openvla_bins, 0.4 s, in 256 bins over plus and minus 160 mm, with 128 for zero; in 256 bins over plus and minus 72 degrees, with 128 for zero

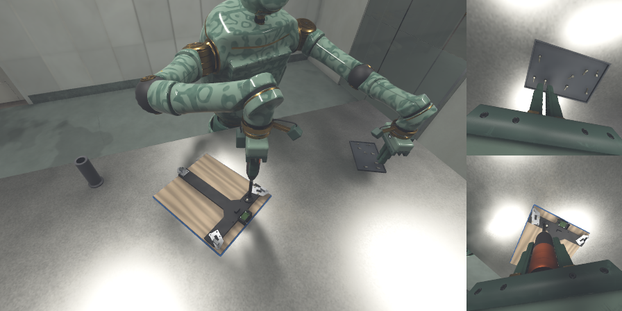R 50 25 615, -1 68 73, 0 73 -68, 35. L 522 11 826, 0 68 74, 7 -73 68, 7. Base. Camera 643, 0 -68 -73

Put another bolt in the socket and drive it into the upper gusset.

128 130 131 128 128 128 59 128 135 136 128 126 126 20 128 128 128
